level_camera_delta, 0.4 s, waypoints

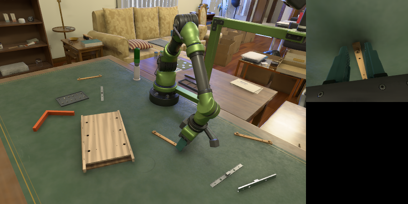R 145 547 564, -24 95 19, -63 0 -78, 29. Camera 1331, 3 53 85, 100 -5 0

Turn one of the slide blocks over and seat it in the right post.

R500507500500500500495
